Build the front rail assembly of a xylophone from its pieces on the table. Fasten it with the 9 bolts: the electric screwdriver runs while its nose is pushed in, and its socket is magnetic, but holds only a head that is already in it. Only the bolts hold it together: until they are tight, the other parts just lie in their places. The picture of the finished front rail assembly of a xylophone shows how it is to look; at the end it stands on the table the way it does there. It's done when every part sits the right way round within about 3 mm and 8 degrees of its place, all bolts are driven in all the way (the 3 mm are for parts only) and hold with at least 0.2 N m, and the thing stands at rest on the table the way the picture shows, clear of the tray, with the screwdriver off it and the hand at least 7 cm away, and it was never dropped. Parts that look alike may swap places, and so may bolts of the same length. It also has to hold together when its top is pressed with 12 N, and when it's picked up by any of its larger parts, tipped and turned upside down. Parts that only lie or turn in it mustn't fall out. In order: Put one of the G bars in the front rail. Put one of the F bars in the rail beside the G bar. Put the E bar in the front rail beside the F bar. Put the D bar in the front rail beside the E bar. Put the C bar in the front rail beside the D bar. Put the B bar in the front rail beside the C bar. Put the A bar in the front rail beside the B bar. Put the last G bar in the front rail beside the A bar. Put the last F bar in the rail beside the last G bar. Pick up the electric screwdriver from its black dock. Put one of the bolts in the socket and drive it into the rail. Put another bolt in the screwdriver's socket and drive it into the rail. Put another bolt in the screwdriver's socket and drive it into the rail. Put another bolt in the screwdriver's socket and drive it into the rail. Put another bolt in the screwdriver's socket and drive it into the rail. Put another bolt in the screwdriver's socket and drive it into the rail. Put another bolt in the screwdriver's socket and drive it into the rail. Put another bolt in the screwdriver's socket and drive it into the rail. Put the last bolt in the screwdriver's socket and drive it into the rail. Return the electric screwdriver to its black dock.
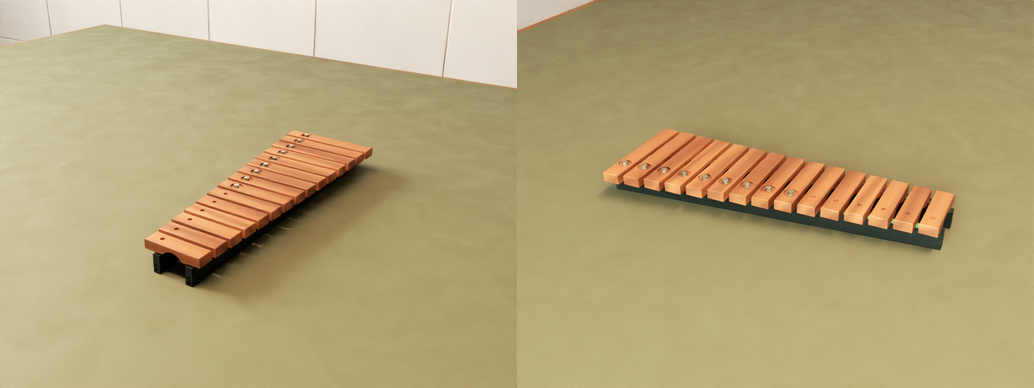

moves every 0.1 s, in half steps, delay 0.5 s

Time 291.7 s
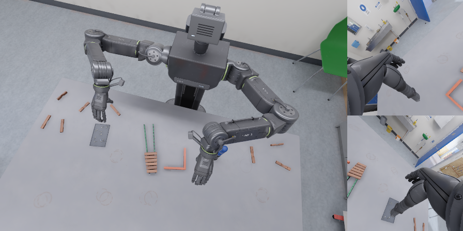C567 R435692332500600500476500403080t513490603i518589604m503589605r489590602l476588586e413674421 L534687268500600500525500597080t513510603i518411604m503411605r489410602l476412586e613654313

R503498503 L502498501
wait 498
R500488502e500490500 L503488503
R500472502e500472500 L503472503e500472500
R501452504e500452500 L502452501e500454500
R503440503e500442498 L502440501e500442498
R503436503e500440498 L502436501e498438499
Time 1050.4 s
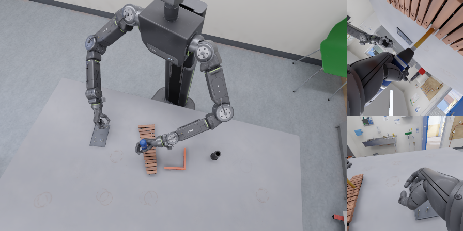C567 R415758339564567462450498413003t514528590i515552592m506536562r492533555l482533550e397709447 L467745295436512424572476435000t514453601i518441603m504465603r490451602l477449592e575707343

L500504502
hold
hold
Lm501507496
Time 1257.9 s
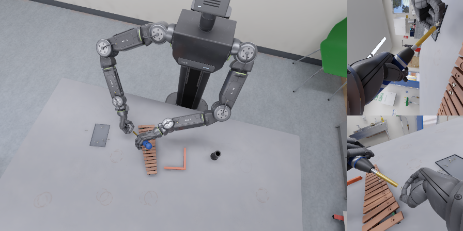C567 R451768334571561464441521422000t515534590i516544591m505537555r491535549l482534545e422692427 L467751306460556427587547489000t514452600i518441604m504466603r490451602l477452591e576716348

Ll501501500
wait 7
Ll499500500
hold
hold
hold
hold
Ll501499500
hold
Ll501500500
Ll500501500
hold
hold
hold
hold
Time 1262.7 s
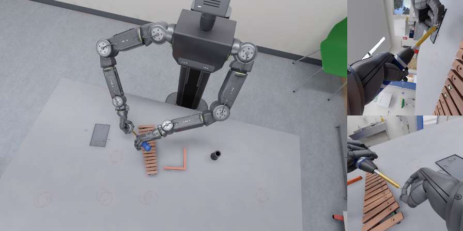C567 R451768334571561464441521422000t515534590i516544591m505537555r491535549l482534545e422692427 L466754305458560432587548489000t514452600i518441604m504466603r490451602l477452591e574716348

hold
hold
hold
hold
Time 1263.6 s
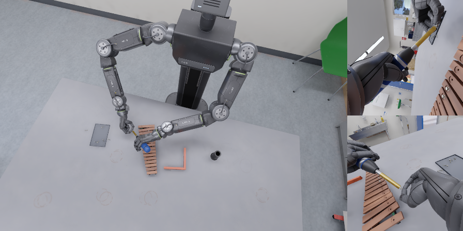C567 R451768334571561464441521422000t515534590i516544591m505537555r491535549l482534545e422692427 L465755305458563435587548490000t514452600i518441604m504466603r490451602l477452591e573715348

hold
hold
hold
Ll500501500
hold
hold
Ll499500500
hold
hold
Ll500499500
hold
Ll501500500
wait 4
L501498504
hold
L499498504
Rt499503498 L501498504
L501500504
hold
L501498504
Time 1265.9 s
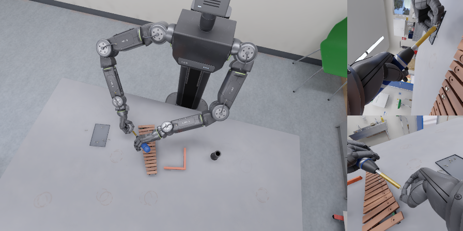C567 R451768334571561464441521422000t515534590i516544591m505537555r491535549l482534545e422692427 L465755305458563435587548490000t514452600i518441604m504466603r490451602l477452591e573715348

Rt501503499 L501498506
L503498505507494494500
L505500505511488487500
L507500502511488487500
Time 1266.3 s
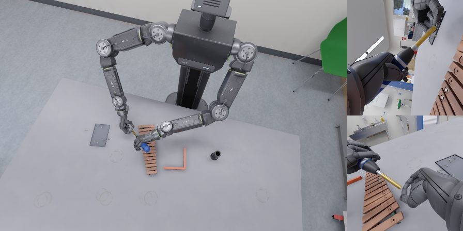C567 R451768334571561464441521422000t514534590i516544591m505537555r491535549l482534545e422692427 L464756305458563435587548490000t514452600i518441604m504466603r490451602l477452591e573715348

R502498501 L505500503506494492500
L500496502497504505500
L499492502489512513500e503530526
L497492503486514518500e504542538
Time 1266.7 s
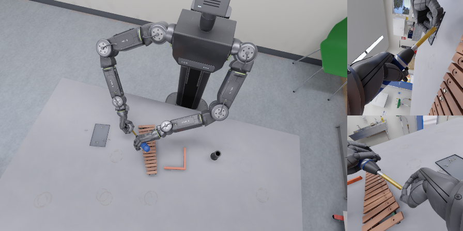C567 R451768334571561464441521422000t514534590i516545591m505537555r491535549l482534545e422692427 L464756306459565436588547492000t514452601i518441604m504466603r490451602l477452591e573715348

Rt500503498 L497492503486514518500e499542544
L499496502489512515500
L500498502494508510500
hold
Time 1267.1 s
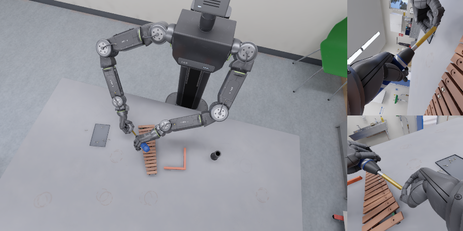C567 R451768334571561464441521422000t515534591i516545591m505537555r491535549l482534545e422692427 L465756306462567436589545495000t514452600i518441604m504466603r490451602l477452591e572712345

L504498501501496498500e497484482
L505498503508492492500
L509500502511488485500
L509502502
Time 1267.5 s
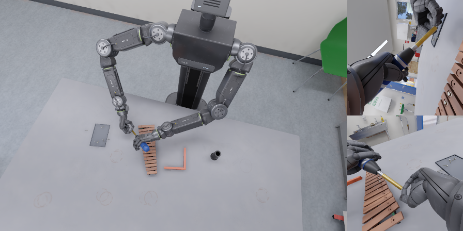C567 R451768334571561464441521422000t515534590i516544591m505537555r491535549l482534545e422692427 L463755306451558435583553484000t514452600i518442604m504466603r490451602l477452591e572719352

L508500500
L509494496
L511490493
hold
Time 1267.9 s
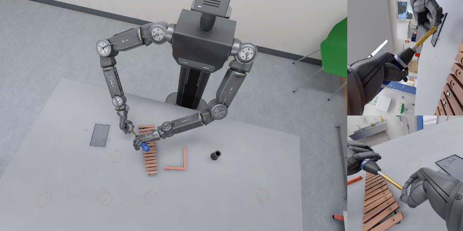C567 R451768334571561464441521422000t514534590i516545591m505537555r491535549l482534545e422692427 L463755306453559435584552486000t514452600i518442604m504466603r490451602l477452591e572718351

hold
hold
hold
hold
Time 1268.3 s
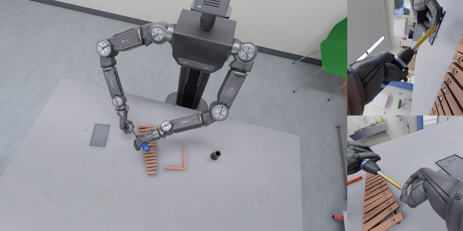C567 R451768334571561464441521422000t515534590i516545591m505537555r491535549l482534545e422692427 L465756305457563435587549490000t514452600i518442604m504466603r490451602l477452591e573714348

Ll500501500
hold
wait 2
Ll500499500
hold
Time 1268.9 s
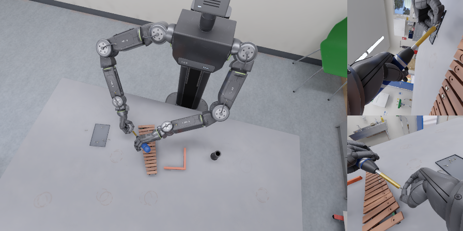C567 R451768334571561464441521422000t515534590i516545592m505537555r491535549l482534545e422692427 L465755305457563435587549490000t514452600i518442604m504466603r490451602l477452591e573714347

hold
Ll500501500
hold
hold
hold
hold
Ll500499500
hold
hold
Lm501503498l501501499
hold
hold
Lm501503499l500501500
hold
hold
Lm501504498
hold
Ll500499500
Lm501505497
hold
Ll501501500
Lm501504498
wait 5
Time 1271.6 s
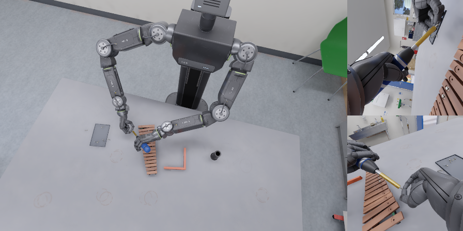C567 R451768334571561464441521422000t515534590i516545592m505537555r491535549l482534545e422692427 L465755305457563435587549490000t514452600i518442604m504466603r490451602l477452590e573714347

Ll499500500
hold
hold
hold
hold
hold
Ll501500500
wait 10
Rt501503499
hold
hold
Rt500503498
hold
hold
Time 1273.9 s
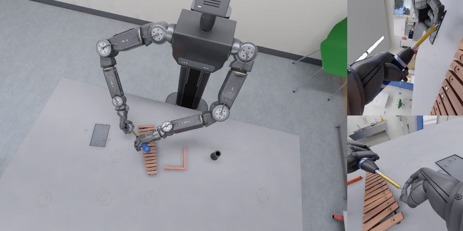C567 R451768334571561464441521422000t515534590i516545592m505537555r491535549l482534545e422692427 L465755305457563435587549490000t514452600i518442604m503466603r490451602l477452590e573714347

hold
Lm501505497
hold
hold
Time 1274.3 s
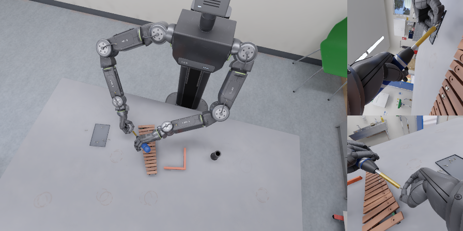C567 R451768334571561464441521422000t515534591i516545592m505537555r491535549l482534545e422692427 L465755304457563435587549490000t514452600i518442604m503466603r490451602l477452590e573714347

Lm501504498
hold
hold
hold
Ll499500500
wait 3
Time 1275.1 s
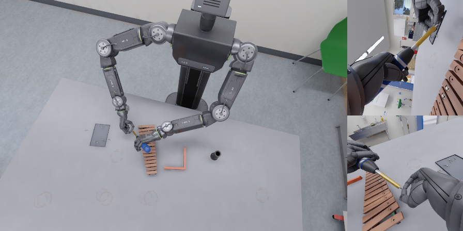C567 R451768334571561464441521422000t515534591i516545592m505537555r491535549l482534545e422692427 L465755305457563435587549490000t514452600i518442604m504466603r490451602l477452590e573714347

Ll501500500
hold
hold
hold
Ll500501500
hold
hold
hold
Ll501500500
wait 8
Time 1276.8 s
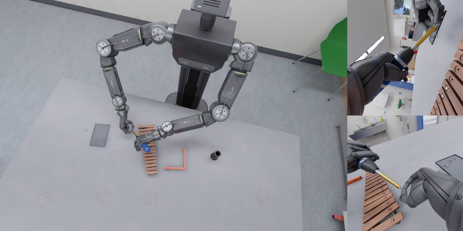C567 R451768334571561464441521422000t515534591i516545592m505537555r491535549l482534545e422692427 L465755305457563435587549490000t514452600i518442604m504466603r490451602l477452591e573714347

Ll499500500
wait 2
Rt500502499i500498499
Rt500501500i500499500
Rt500499500i500501500 Ll501500500
Rt500498500i500502500
Rt500497500i500503500
Rt500498500m500500501r500500501l500500501
Rt500497500i500504500m500500502l500499502 Ll500501500
Rm500500505r500500502l500498502
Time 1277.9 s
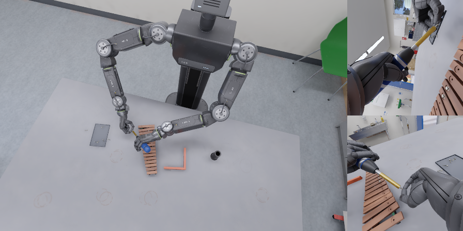C567 R451768334571561464441521422000t515534591i516545592m505537555r491535549l482534545e422692427 L465755305457563435587549490000t514452600i518442604m504466603r490451602l476452591e573714347

Rt500498500i499502500m500500505l501498503
Rm500500505r500500502
Rm500500502 L504494501
R502500501m500500502r500500502 L509490496
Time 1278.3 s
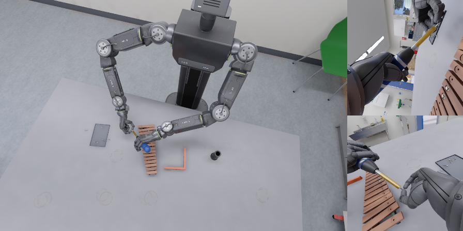C567 R451768334571561464441521422000t515531591i516548592m505537555r491535550l482534545e422692427 L465755305457563435587549490000t514452600i518442604m504466603r490451602l477452591e573714347

R497498505l500500501 L513480495500500498500
R489496513r500500502 L521470501495502497500l501500500
R483486521499502502500t500499500i500501500 L526458522488504493500
R483468531494508508500l500501501 L527444557481506488500
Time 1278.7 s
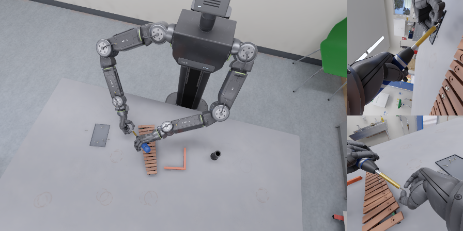C567 R451768334571561464441521422001t515529591i515550592m505536561r491535552l483532548e422692427 L465755305457563435587549490000t514452600i518442604m504466603r490451602l477452591e573714347

R487450538491514513500r500500501 L526438586473510484500
R493444539489516515500t500499500 L529436604466510482500e523452461
R498450532489514513500r500499501 L530440602463512478500
R501468518 L526446586463512478500
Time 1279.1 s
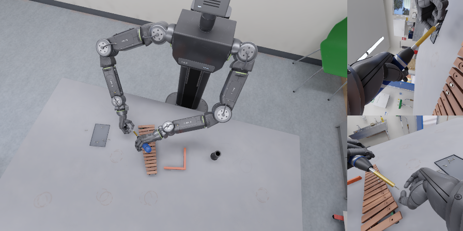C567 R450768335571561464441521422002t515529591i515550592m505536562r491535554l482532549e422691427 L467752304458562434587547489000t514452600i518442604m504466603r490451602l477452591e576712344

L521454565463512476500l499500500
L512460538463512476500
L503468514461512477500
L497476486462512479500
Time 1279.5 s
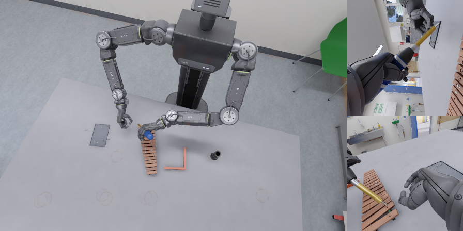C567 R447760341563564456434514426003t515528591i515551592m505536562r491535555l482533550e422688437 L471741318459554427590537477000t514452600i518442604m504466603r490451602l477452591e582705337

L491486463462512479500e477452483
L486494438463512478500l501500500
L480502421463512478500
L474510406464512480500e467470498
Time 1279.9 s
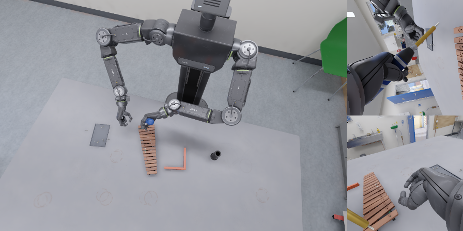C567 R447758342561564453432510427003t515528591i515551592m505536562r492534556l482533550e422687440 L474734327460544419592521465000t514452600i518442604m504466603r490451602l476452591e582698333

L474520406466510482500
L479530425476508488500l500501499
L490536453485504491500
L497536480
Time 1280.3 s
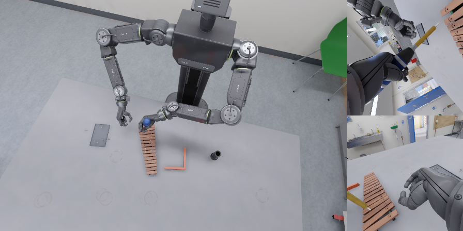C567 R447758342561564453432510427003t515528591i515551592m505536562r492534556l482533550e422687440 L472731320458527413590497456000t514452600i518442604m504466603r490451602l477452591e579690330

L502526493
L502516501l500501500
hold
L503500503
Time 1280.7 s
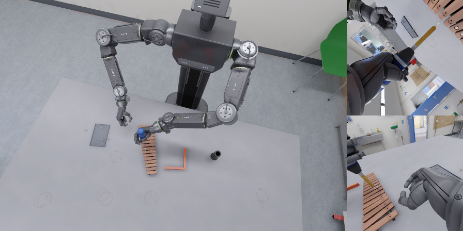C567 R447758342561564453432510427003t515528591i515551592m505536562r492534556l482533550e422687440 L468734306455516412586481453000t514452600i518442604m504466603r490451602l477452591e574687330

Ll501500500
hold
hold
hold
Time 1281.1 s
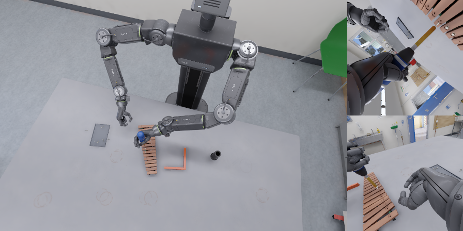C567 R447758342561564453432510427003t515528591i515551592m505536562r492534556l482533550e422687440 L467740303455514412585478453000t514452600i518442604m504466603r490451602l477453590e572692332

hold
Ll499500500
hold
hold
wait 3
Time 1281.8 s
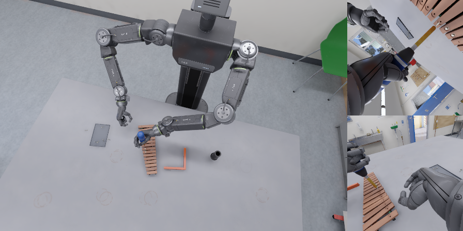C567 R447758342561564453432510427003t515528591i515551592m505536562r492534556l482533550e422687440 L467740303455514412585478453000t514452600i518442604m504466603r490451602l477453590e572692333

hold
Ll501500500
hold
hold
Ll500501500
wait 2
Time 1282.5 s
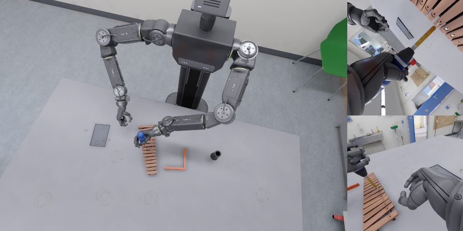C567 R447758342561564453432510427003t515528591i515551592m505536562r492534556l482533550e422687440 L467740303455514412585478453000t514452600i518442604m504466603r490451602l476453590e572692333

hold
Ll500499500
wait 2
Ll501501500
hold
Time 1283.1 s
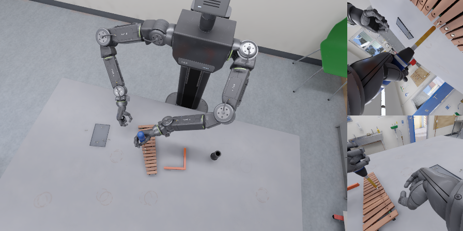C567 R447758342561564453432510427003t515528591i515551592m505536562r492534556l482533550e422687440 L467740303455514412585478453000t514452600i518442604m504466603r490451602l477453590e572692333

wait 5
Ll499500500
hold
hold
Ll500499500
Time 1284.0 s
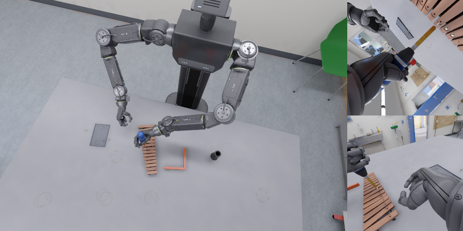C567 R447758342561564453432510427003t515528591i515551592m505536562r492534556l482533550e422687440 L467740303455514412585478453000t514452600i518442604m504466603r490451602l477453590e572692333

hold
hold
Ll501501500
hold
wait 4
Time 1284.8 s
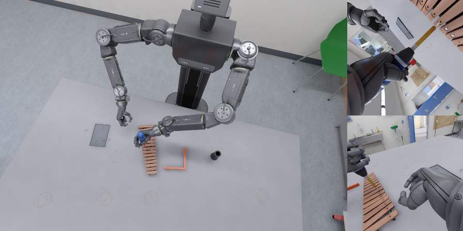C567 R447758342561564453432510427003t515528591i515551592m505536562r492534556l482533550e422687440 L467740303455514412585478453000t514452600i518442604m504466603r490451602l476452590e572692333

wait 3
L502498501
L500500500
hold
L500502500501500498500
L500502500
L502504501
L502504501
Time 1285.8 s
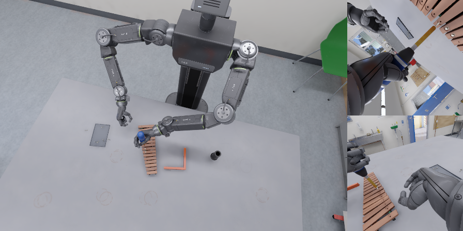C567 R447758342561564453432510427003t515528591i515551592m505536562r492534556l482533550e422687440 L467740303455514412585478453000t514452600i518442604m504466603r490451602l477453590e572692333

L505504503l499500500
hold
hold
L502498501
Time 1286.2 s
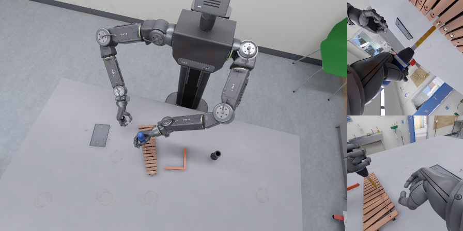C567 R447758342561564453432510427003t515528591i515551592m505536562r492534556l482533550e422687440 L466741303455514412585477453000t514452600i518442604m504466603r490451602l477453590e572692333

Ll501500500
hold
hold
hold
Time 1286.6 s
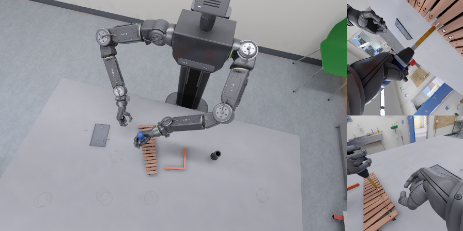C567 R447758342561564453432510427003t515528591i515551592m505536562r492534556l482533550e422687440 L467742303455515412585477453000t514452600i518442604m504466603r490451602l476452590e572693333

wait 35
L502498501
L502500501
L502502501
hold
hold
L502500501
hold
L505502503
hold
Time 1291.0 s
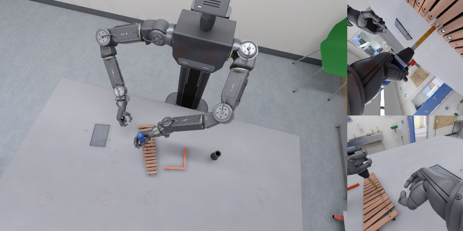C567 R447758342561564453432510427003t515528591i515551592m505536562r492534556l482533550e422687440 L467743303455515412585477453000t514452600i518442604m504466603r490451602l477452590e571693334

L503502503
Le494500501
hold
hold
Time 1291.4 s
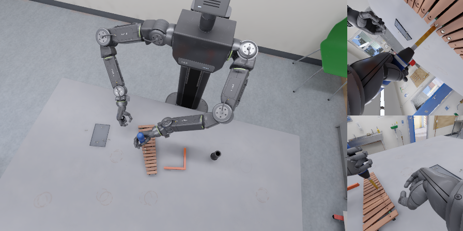C567 R447758342561564453432510427003t515528591i515551592m505536562r492534556l482533550e422687440 L467743303455515412585477453000t514452600i518442604m504466603r490451602l477452590e571694334

hold
hold
hold
hold
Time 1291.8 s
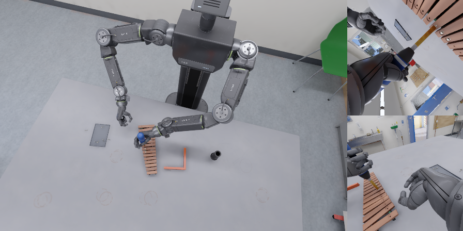C567 R447758342561564453432510427003t515528591i515551592m505536562r492534556l482533550e422687440 L467744303455515412585477453000t514452600i518442604m504466603r490451602l477452590e571695334

hold
hold
hold
hold
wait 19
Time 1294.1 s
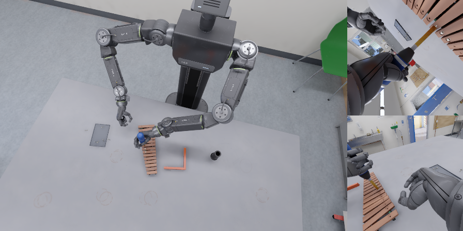C567 R447758342561564453432510427003t515528591i515551592m505536562r492534556l482533550e422687440 L467744303455515412585477453000t514452600i518442604m504466603r490451602l477452590e571694334

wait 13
L502500501
L502502501
L504504501
hold
hold
L502502501
hold
hold
hold
L502502501
hold
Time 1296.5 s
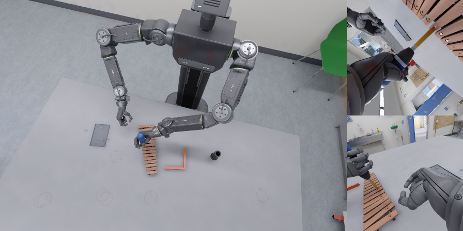C567 R447758342561564453432510427003t515528591i515551592m505536562r492534556l482533550e422687440 L467745303455515412585478453000t513452600i518442604m504466603r490451602l477452590e571695334

L502504501
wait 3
Lt501489495
hold
hold
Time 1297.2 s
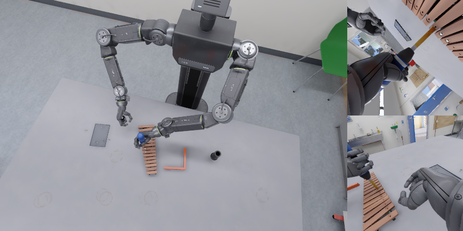C567 R447758342561564453432510427003t515528591i515551592m505536562r492534556l482533550e422687440 L467745303455515412585478453000t513452600i518442604m504466603r490451602l477452590e571695334

L502504501t501487494
hold
hold
hold
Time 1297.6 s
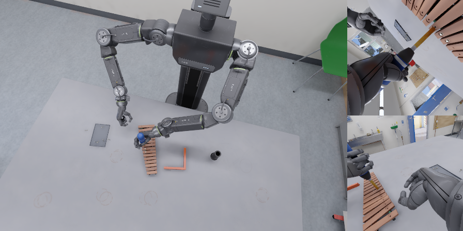C567 R447758342561564453432510427003t515528591i515551592m505536562r492534556l482533550e422687440 L467745303455515412585478453000t513452600i518442604m504466603r490451602l477452590e571695334

hold
L503504503
hold
hold
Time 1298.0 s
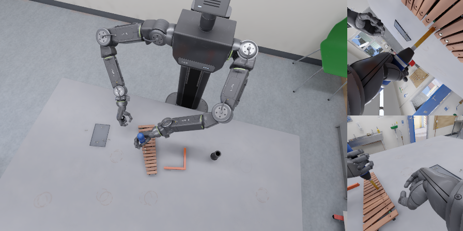C567 R447758342561564453432510427003t515528591i515551592m505536562r492534556l482533550e422687440 L467745303455515412585477453000t513453601i518442604m504466603r490451602l477452590e571695334

hold
hold
hold
hold
